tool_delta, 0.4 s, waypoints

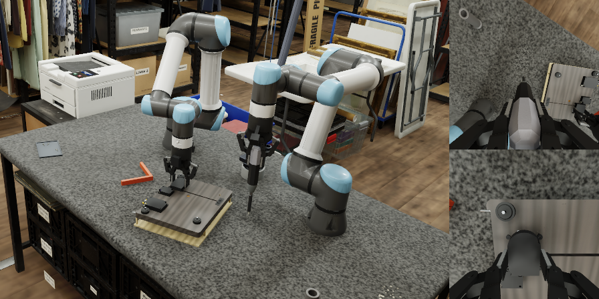R -87 937 1601, 0 100 0, 93 0 -38, 49. L 158 686 1338, -1 100 -2, -97 0 24, 32. Camera 1032, 4 44 90, 100 -9 0

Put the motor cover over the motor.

R499501508500500500490 L500500499500500500490
